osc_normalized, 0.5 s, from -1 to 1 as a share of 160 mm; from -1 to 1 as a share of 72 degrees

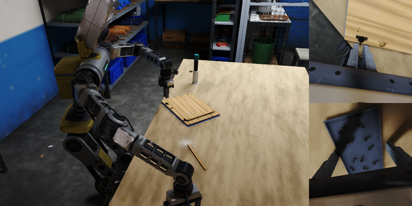R 455 -581 14, 0 0 -100, -94 -35 0, 110. L 412 227 73, -1 0 -100, 47 -88 0, 10. Base. Camera 392 -1236 888, -3 86 -51, 100 2 -4

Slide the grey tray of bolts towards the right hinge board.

[0.001, 0.003, -0.002, 0.001, 0.001, 0.002, -0.85, 0.000, 0.000, 0.000, 0.000, 0.000, 0.000, 0.81, 0.000, 0.000, 0.000]
